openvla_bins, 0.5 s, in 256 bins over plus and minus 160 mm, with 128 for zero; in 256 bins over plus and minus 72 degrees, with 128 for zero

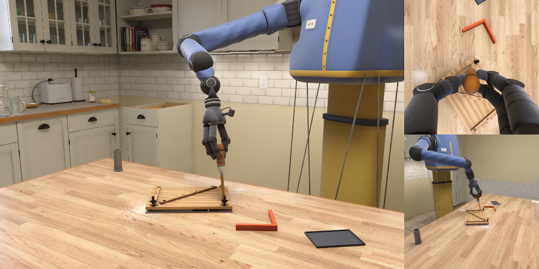R 63 71 1360, 12 98 -13, -58 -3 -81, 18, tips 0 -25 175, 15 18 177, -15 13 176. Base. Camera 523, 0 -98 -19

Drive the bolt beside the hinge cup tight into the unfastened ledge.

129 128 124 132 128 129 5 128 128 128 128 128 128 128 128 128 128 128 128
